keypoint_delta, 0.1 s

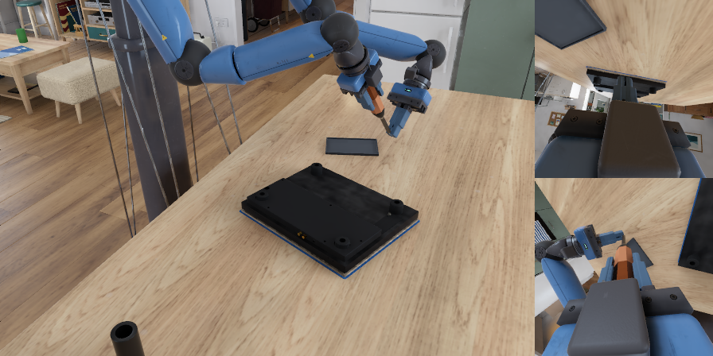R 229 413 1015, 43 79 43, -56 61 -56, 31. L 309 542 1097, -46 75 -46, 71 0 -71, 2. Base. Camera 638, -2 52 85, 100 4 0

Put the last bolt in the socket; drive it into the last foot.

R504506504483518482518480517 L500499500495500502502500496 B500500500
